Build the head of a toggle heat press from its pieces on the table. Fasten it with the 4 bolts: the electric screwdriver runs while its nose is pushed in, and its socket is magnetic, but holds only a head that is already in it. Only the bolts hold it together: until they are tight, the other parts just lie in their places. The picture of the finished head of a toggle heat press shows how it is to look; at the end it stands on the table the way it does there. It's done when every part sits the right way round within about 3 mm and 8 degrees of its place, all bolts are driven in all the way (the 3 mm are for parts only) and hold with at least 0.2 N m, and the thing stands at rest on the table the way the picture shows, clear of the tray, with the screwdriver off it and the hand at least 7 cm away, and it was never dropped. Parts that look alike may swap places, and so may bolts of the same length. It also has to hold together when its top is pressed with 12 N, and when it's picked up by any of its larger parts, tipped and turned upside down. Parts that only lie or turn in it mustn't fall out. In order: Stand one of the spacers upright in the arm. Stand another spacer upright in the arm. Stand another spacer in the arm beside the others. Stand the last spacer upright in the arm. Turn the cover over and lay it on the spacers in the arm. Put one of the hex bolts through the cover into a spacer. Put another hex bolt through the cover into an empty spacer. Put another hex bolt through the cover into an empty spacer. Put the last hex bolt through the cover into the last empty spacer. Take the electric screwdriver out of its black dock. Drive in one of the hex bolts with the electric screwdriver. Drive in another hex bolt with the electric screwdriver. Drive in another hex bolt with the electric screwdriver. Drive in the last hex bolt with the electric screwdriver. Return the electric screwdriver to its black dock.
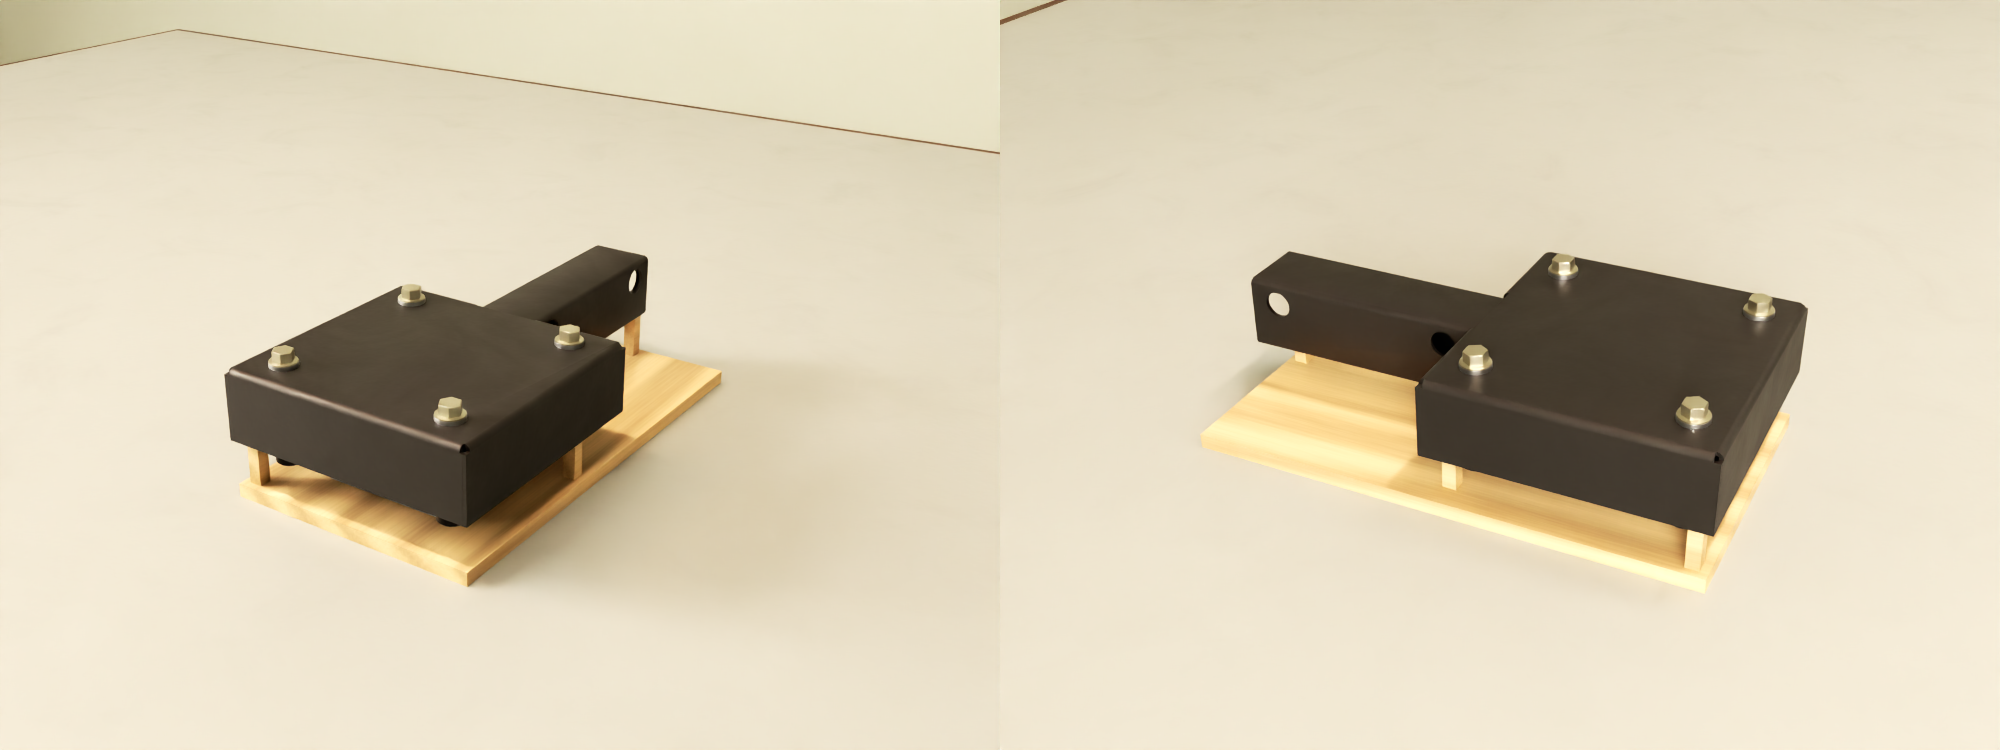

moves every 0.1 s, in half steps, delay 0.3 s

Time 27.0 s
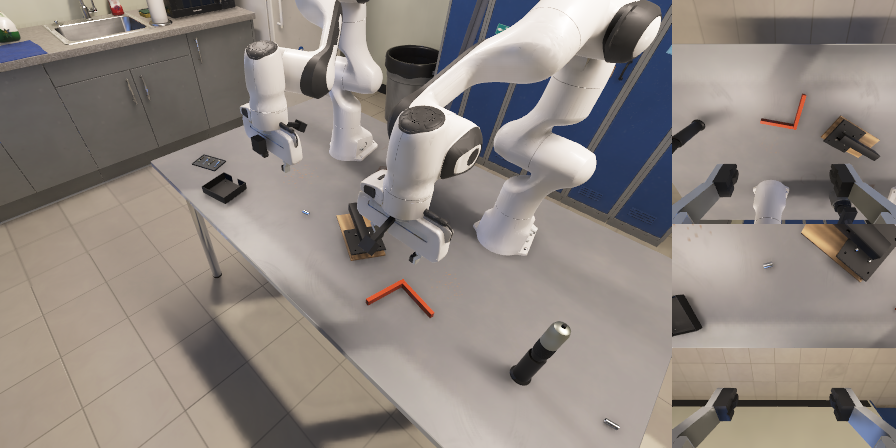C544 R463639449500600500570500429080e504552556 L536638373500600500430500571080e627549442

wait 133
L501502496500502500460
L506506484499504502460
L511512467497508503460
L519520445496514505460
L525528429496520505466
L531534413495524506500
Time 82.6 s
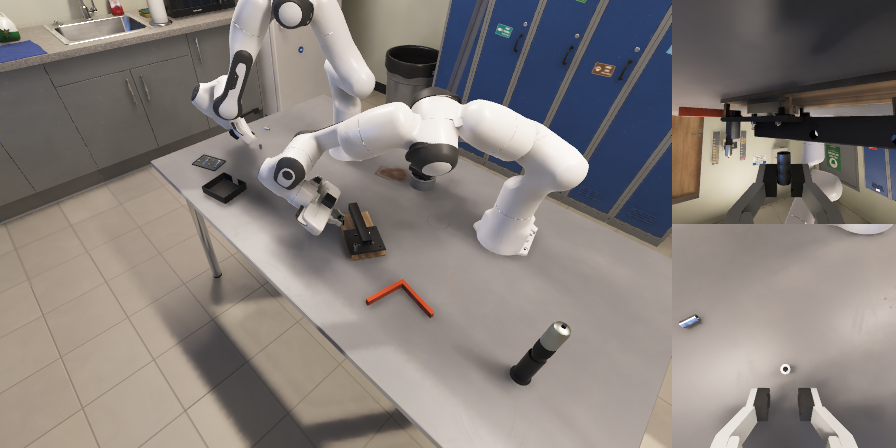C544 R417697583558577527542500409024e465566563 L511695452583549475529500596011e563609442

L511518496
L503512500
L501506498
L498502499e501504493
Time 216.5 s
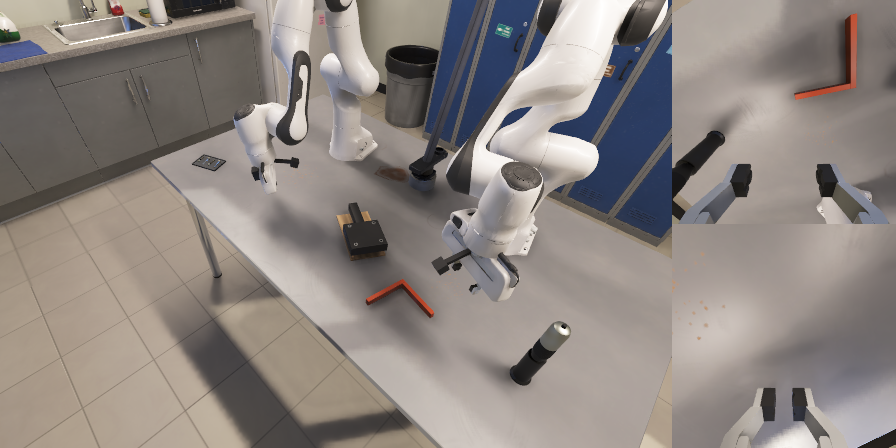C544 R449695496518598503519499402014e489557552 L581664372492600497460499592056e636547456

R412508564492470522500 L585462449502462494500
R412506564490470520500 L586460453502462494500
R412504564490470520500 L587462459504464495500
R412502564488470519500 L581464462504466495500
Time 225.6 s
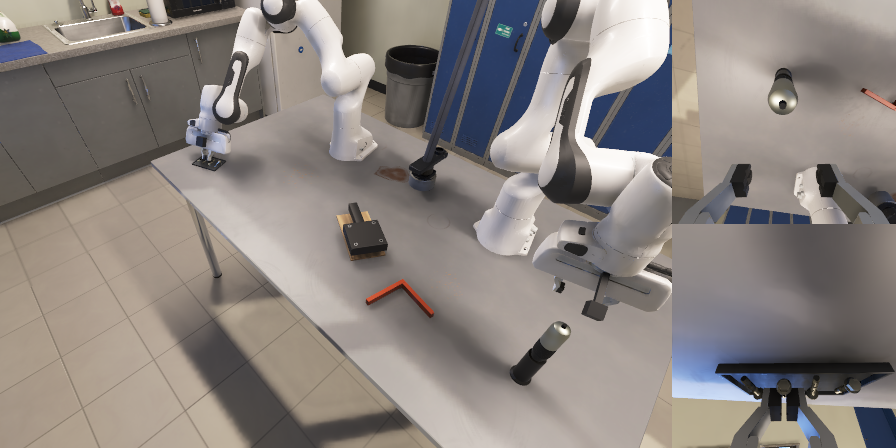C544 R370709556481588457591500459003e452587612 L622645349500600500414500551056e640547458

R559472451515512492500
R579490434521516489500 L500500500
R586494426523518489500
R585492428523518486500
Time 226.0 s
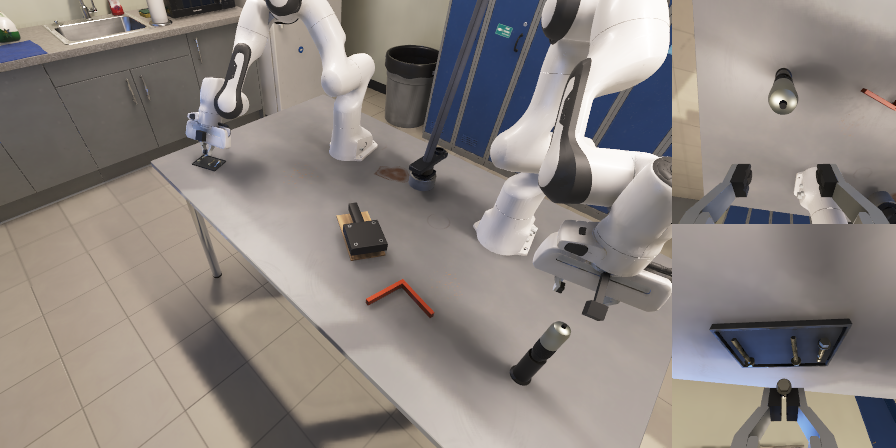C544 R375700552480590461589500455003e456578607 L622645349500600500414500551056e640547458

R582492428522518484500
R580494430522520484500
R582494428522520484500 L500500500
R582494428522518484500
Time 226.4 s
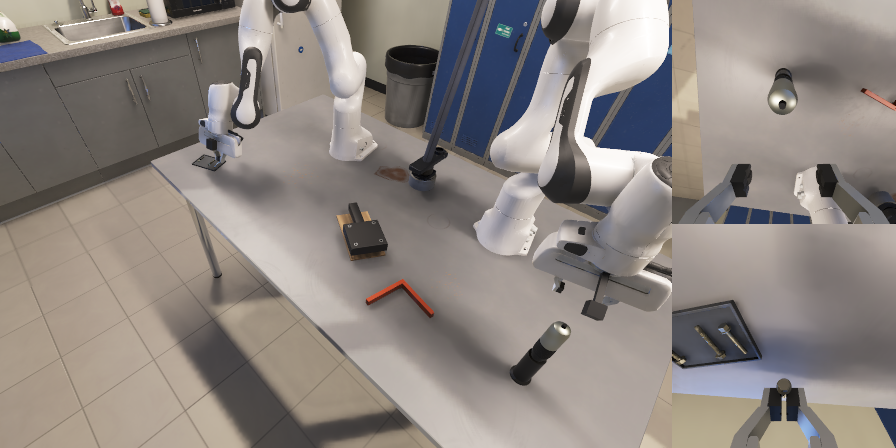C544 R393699537485596478582500443003e462566583 L622645349500600500414500551056e640547458

R582496428520518483500
R583496427519518482500
R583492427517518480500
R582490428517518480500
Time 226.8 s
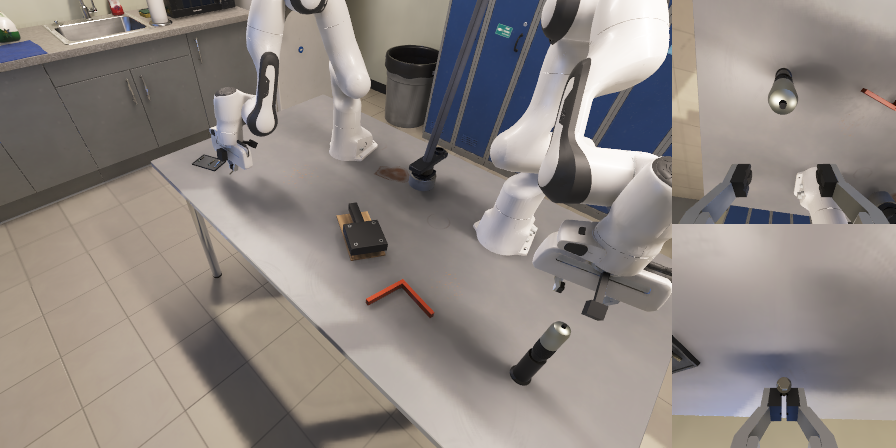C544 R410698523494600493573500432003e473561565 L622645349500600500414500551056e640547458

R582492431516518479500
R585494431516518479500
R583492429514518478500
R583494427514518478500
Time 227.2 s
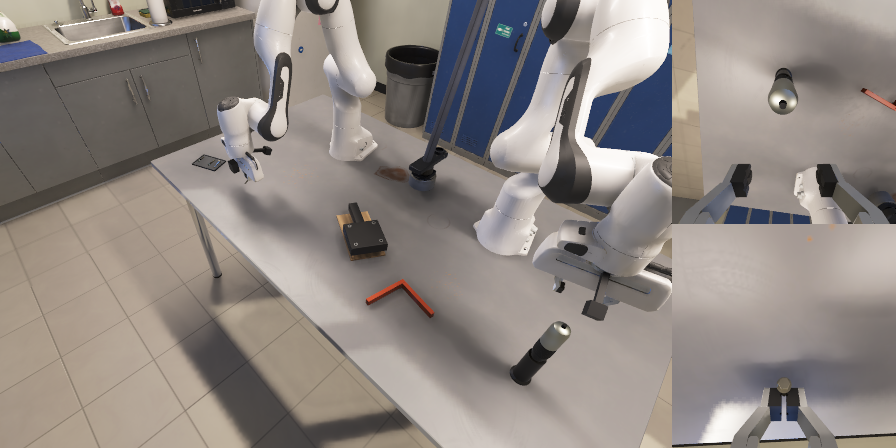C544 R427697507507600506562500422003e480559557 L622645349500600500414500551056e640547458

R586496426511518478500
R587496425510518477500
R583496427510520477500
R583494427510520477500
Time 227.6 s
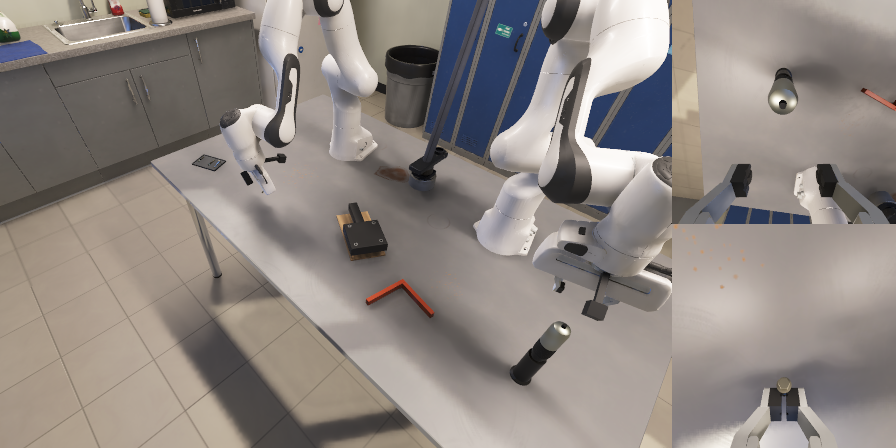C544 R445695492523596514550501414003e483560551 L622645349500600500414500551056e640547458

R583490429508520475500
R583488429507518474500
R583488429507518474500
R583490427505520476500
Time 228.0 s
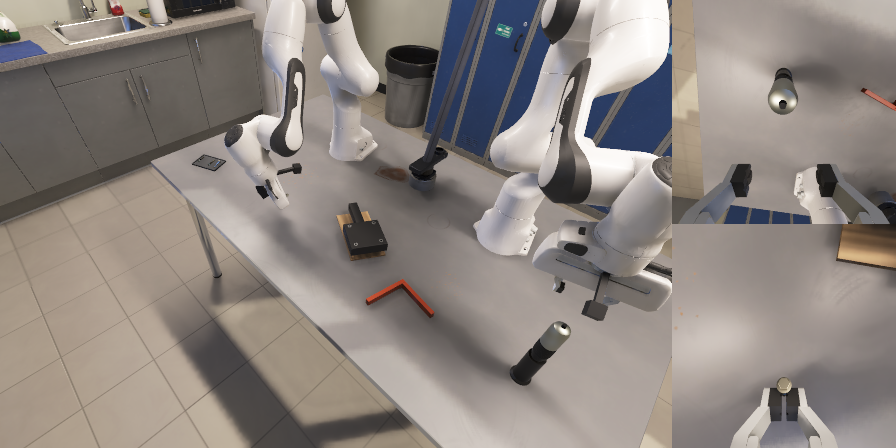C544 R463694477540590517537501407003e483563544 L622645349500600500414500551056e640547458

R580492427504520474500
R580494427504520474500
R580494427503520476500
R579494425501520474500
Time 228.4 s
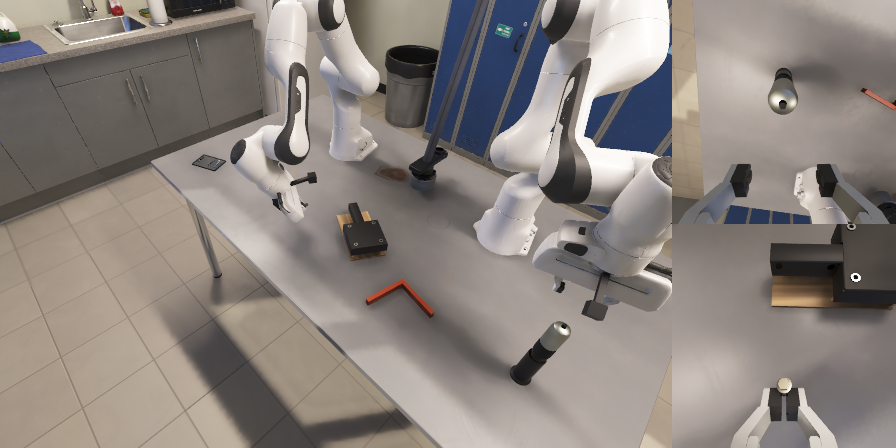C544 R481692462557581515524501403003e482568538 L622645349500600500414500551056e640547458

R579494425500520473500
R576494426498522475500
R571494432499520477500e487534475
R557494444499516480500
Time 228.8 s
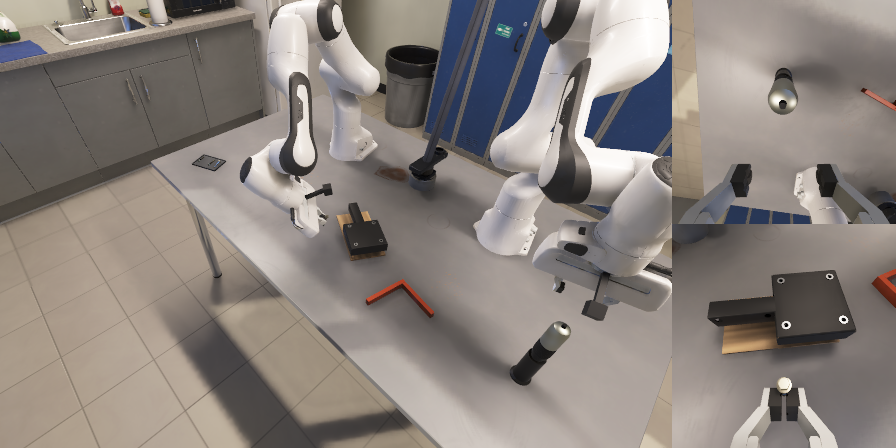C544 R498690447572568508510501401003e480574531 L622645349500600500414500551056e640547458

R540496461499512486500
R522498474498508493500
R508500488
R501500496498502499500
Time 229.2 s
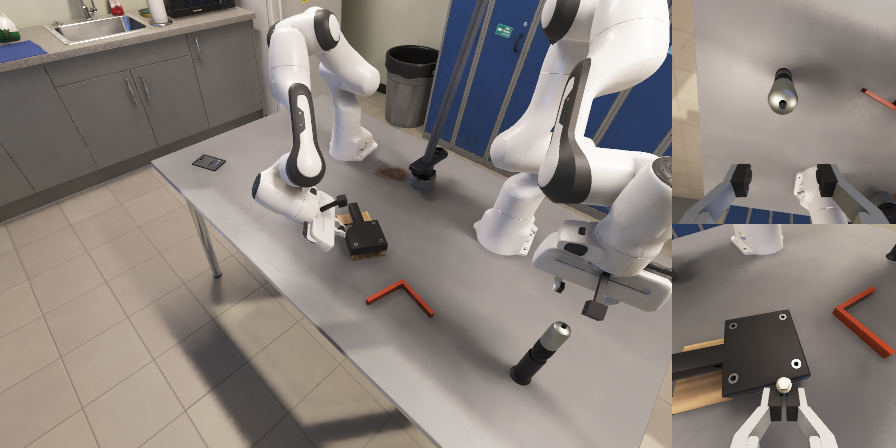C544 R513688434582557499499501400003e479581525 L622645349500600500414500551056e640547458

hold
hold
hold
hold
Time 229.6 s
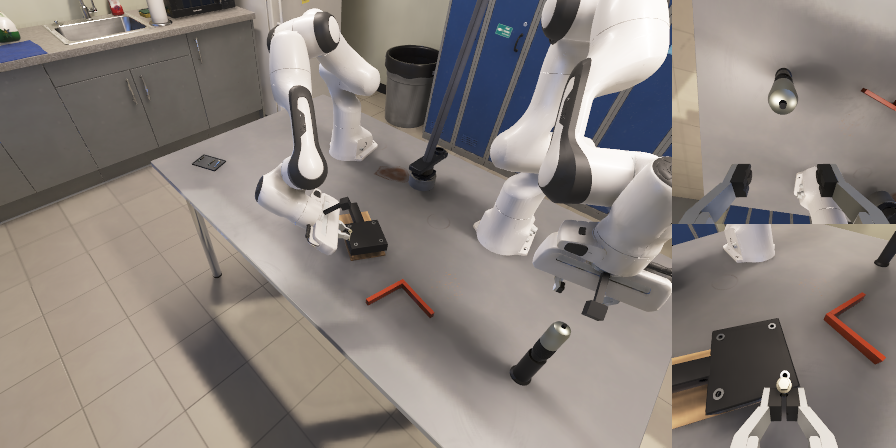C544 R515688431584555496496500400003e478583524 L622645349500600500414500551056e640547458

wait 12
R500496500
R499486502
R493476505500498503500
R474478520499494507500
R454488537499490513500
R433502555500486518500
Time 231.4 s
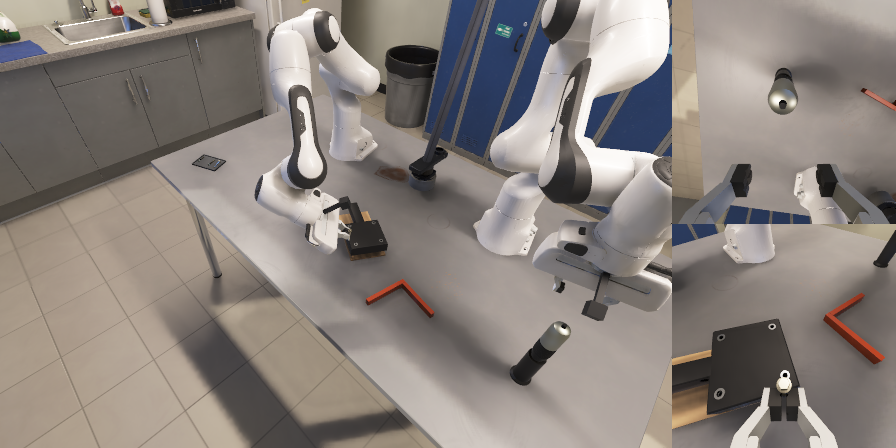C544 R515687432584555496496500400003e479582525 L622645349500600500414500551056e640547458

R424510569501480523500
R417512573500480524500
R418510572499480526500
R418510569497480524500
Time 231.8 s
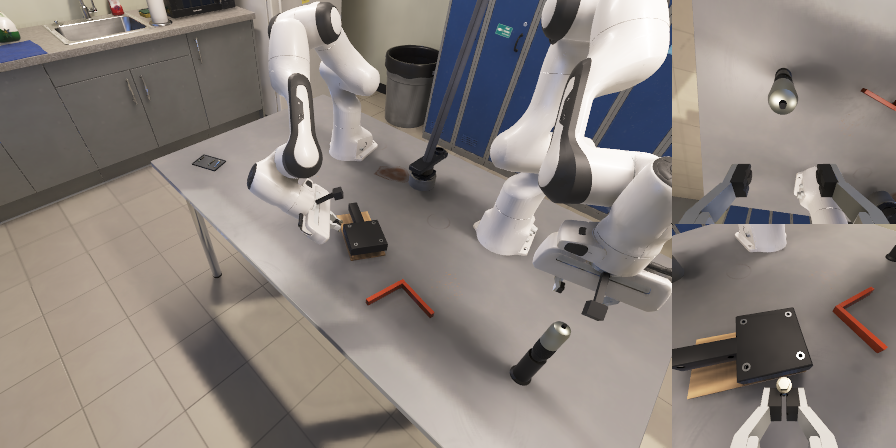C544 R506685439579562501502499400003e480576529 L622645349500600500414500551056e640547458

R419512568497480524500
R418512572496480526500
R420510573496480526500
R417512573495480524500
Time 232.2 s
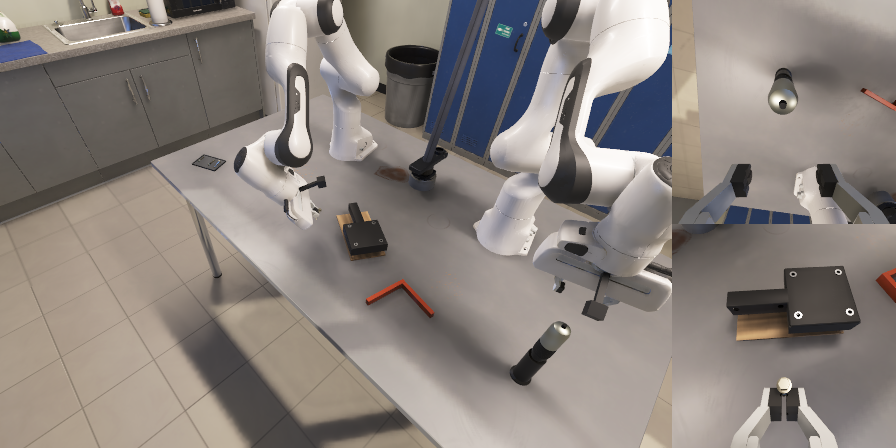C544 R489687454566575510517499401003e481570535 L622645349500600500414500551056e640547458

R417514573495480524500
R416512575492480525500
R416510575492480525500
R420510573490480523500
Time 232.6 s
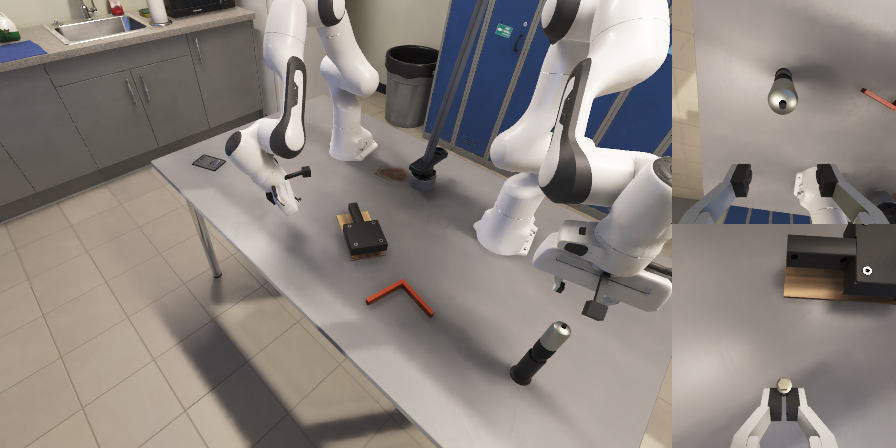C544 R471689469550585515531499405003e482565542 L622645349500600500414500551056e640547458

R422510570490482523500
R420510570490482523500
R419512568489480522500
R418512569487480521500
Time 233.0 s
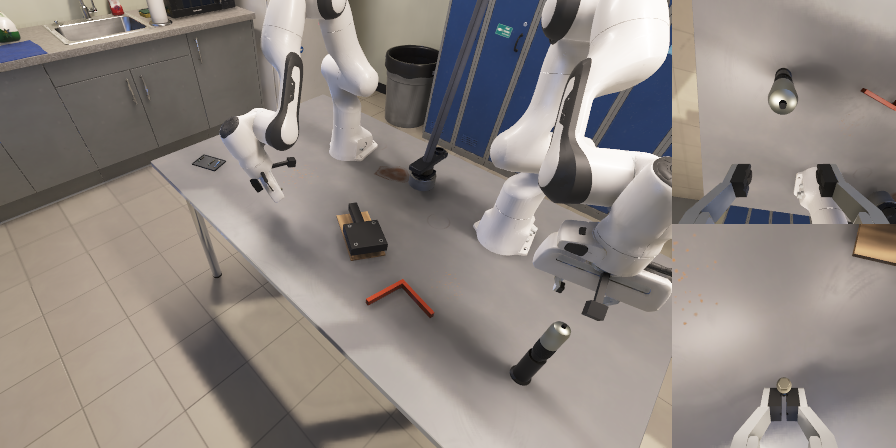C544 R454692485533593516544499410003e484561548 L622645349500600500414500551056e640547458

R420514573486482522500
R418512572486482522500
R420512570484482521500
R420512570484482518500
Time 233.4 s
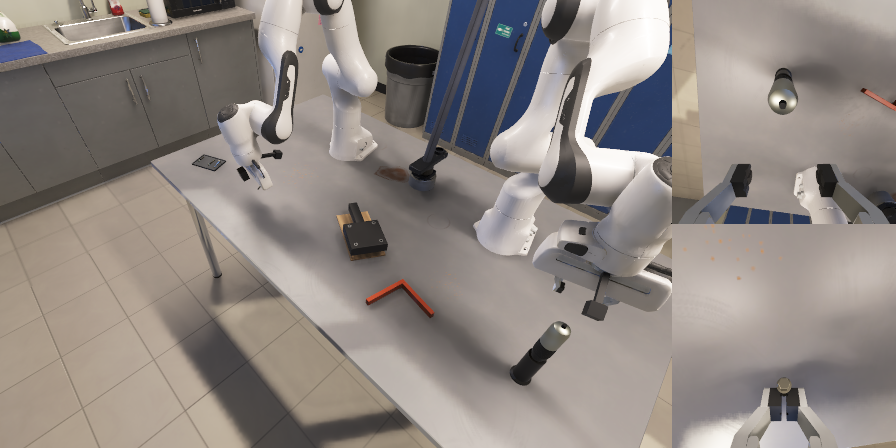C544 R437694499517598511557499418003e483559554 L622645349500600500414500551056e640547458

R418512572484482518500
R417512571483482520500
R417512568481482518500
R419512568483482517500
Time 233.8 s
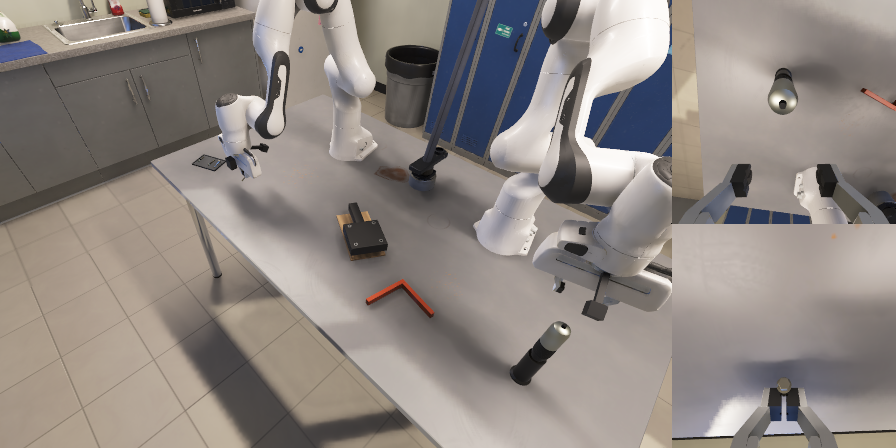C544 R420697514502600501568499427003e479559559 L622645349500600500414500551056e640547458

R421508569481482515500e444524576
R421510569480482517500
R420510570478482516500
R417512568478482513500
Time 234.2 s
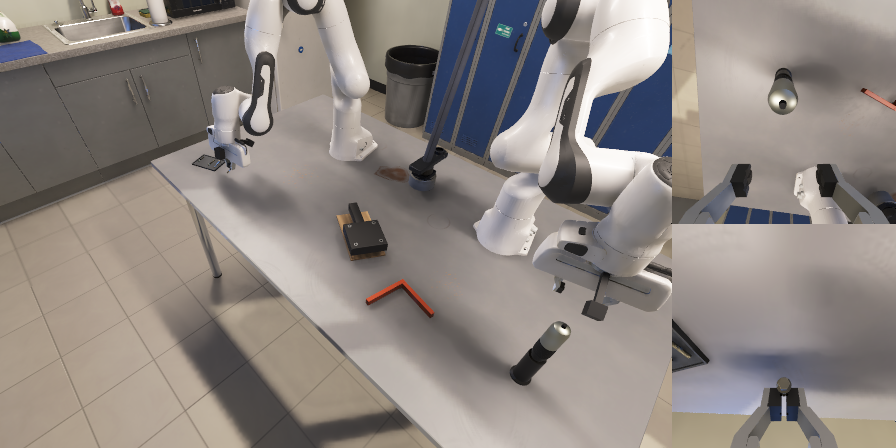C544 R402699529491599488578500437003e470562567 L622645349500600500414500551056e640547458

R415510566477484511500 L500500500
R423510560478484510500
R437506554481486510500
R454504540485490508500
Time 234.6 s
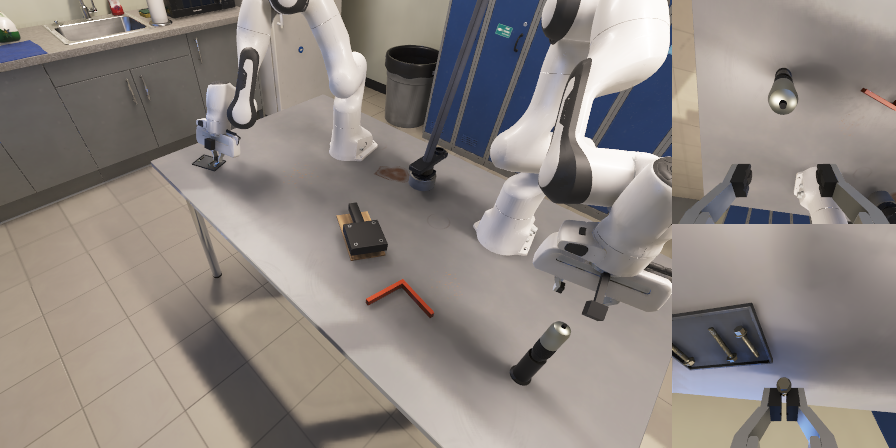C544 R385701543483595473586500449003e459569588 L622645349500600500414500551056e640547458

R472502526490496505500
R488502511
R497502503499500502500
hold
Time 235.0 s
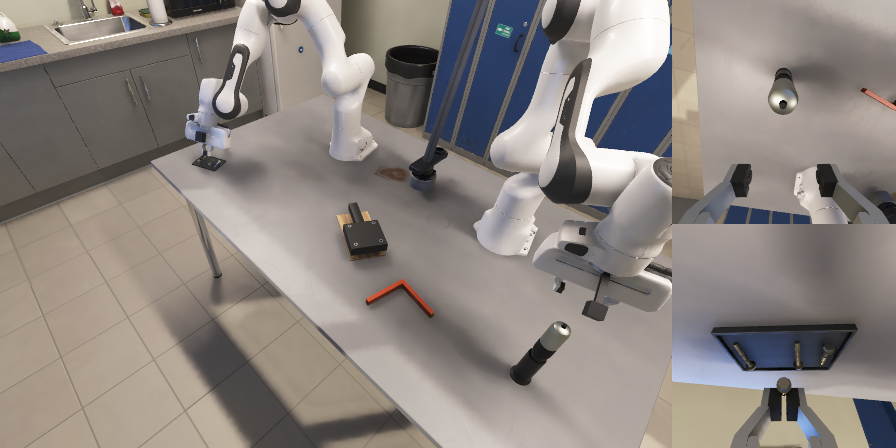C544 R372702555481589459591500458003e455580608 L622645349500600500414500551056e640547458

hold
hold
R500502500
R500510500
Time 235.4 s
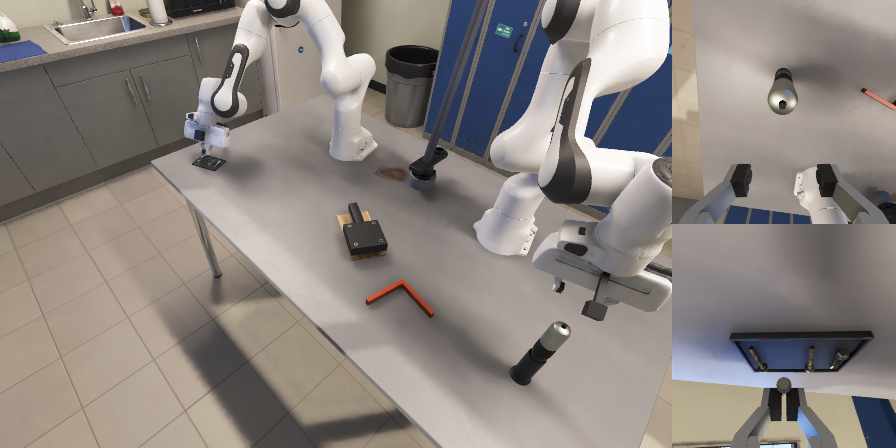C544 R370703556480588457591501459003e455582611 L622645349500600500414500551056e640547458

R500520500
R501526498
R502524501
R500518500
R500512500
